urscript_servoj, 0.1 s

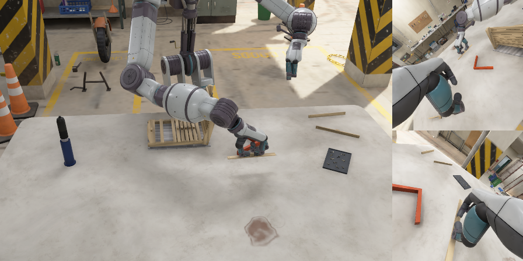R joints 45 25 -39 78 67 -65 -46, 725 -85 65, 2 4 -100, 37 93 5, 5, tips 24 39 133, 27 73 135, 9 56 79. L joints 13 55 -11 131 58 -71 1, 482 254 235, 0 0 -100, -77 64 0, 15, tips 24 -33 133, 26 -82 135, 9 -55 93. Torso joints 561. Base. Camera 1711 -815 966, -75 37 -54, 44 90 0
servoj([0.7871, 0.4442, -0.6831, 1.3553, 1.1761, -1.1286, -0.7997]) # right
rq_move(245) # right
set_thumb([0.024, 0.039, 0.133]) # right
set_index([0.027, 0.073, 0.135]) # right
set_middle([0.009, 0.056, 0.079]) # right
servoj([0.2218, 0.9643, -0.1932, 2.2942, 1.0203, -1.2389, 0.0260]) # left
rq_move(223) # left
set_thumb([0.024, -0.033, 0.133]) # left
set_index([0.026, -0.082, 0.135]) # left
set_middle([0.009, -0.055, 0.093]) # left
set_torso([0.561])
set_base([0.000, 0.000, 0.0000])

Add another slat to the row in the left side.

servoj([0.7248, 0.5320, -0.6357, 1.5064, 1.1105, -1.1147, -0.5972]) # right
rq_move(255) # right
set_thumb([0.025, 0.043, 0.132]) # right
set_index([0.027, 0.068, 0.134]) # right
set_middle([0.009, 0.055, 0.079]) # right
servoj([0.2235, 0.9638, -0.1946, 2.2943, 1.0187, -1.2407, 0.0269]) # left
rq_move(224) # left
